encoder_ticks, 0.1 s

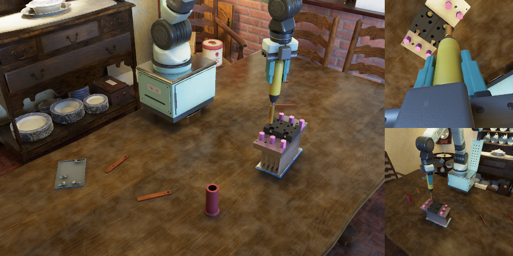R joints -1 22 -2 100 1 58 32, 468 -33 344, 0 0 -100, -55 -84 0, 36. Camera 1024 -1010 877, -57 61 -55, 73 68 0
2032,2298,2021,3181,2061,2710,2411,36

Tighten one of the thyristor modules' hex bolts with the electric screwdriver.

2022,2311,2024,3197,2062,2680,2424,0
